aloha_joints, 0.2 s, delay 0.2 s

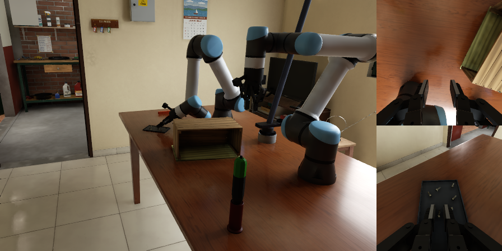R joints 9 35 141 216 129 -144, 524 -359 39, 59 -53 -60, -66 -75 1, 15. L joints 1 -31 119 88 90 9, 330 281 302, -1 0 -100, 15 -99 0, 39. Camera 963 1176 561, -36 -88 -31, -93 37 2
[0.015, -0.539, 2.075, 1.533, 1.568, 0.161, 0.45, 0.165, 0.618, 2.463, 3.776, 2.243, -2.505, 0.17]

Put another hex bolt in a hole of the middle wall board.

[0.015, -0.539, 2.075, 1.533, 1.568, 0.161, 0.45, 0.173, 0.646, 2.452, 3.778, 2.259, -2.480, 0.18]
